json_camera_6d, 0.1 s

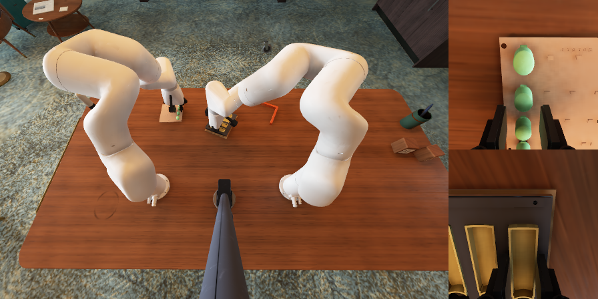R -36 -128 866, 0 41 91, -40 84 -37, 22. L -270 -242 925, 0 49 87, -100 4 -2, 31. Camera 786, 0 -42 -91
{"right": {"position": [-0.036, -0.128, 0.866], "rotation": [0.916, 0.368, -0.163, -0.402, 0.836, -0.373], "gripper": 0.022}, "left": {"position": [-0.270, -0.242, 0.925], "rotation": [0.045, 0.873, -0.485, -0.999, 0.039, -0.022], "gripper": 0.031}}

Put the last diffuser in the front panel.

{"right": {"position": [-0.036, -0.127, 0.868], "rotation": [0.916, 0.366, -0.167, -0.402, 0.833, -0.381], "gripper": 0.014}, "left": {"position": [-0.271, -0.240, 0.930], "rotation": [0.045, 0.874, -0.484, -0.999, 0.040, -0.021], "gripper": 0.031}}
